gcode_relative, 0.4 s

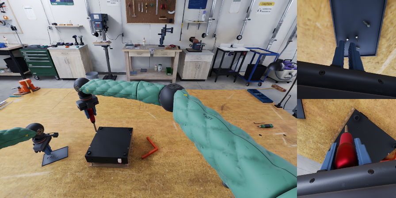R 783 375 1041, -1 0 -100, 71 -71 -1, 35. L 687 685 791, 0 0 -100, -98 -18 0, 10. Camera 155 11 1572, 84 0 -54, 1 -100 1

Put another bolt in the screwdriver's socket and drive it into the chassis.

T1 G91 G1 X0.1 Y0.3 Z-7.8 A0.0 B0.0 C0.0 S24.7
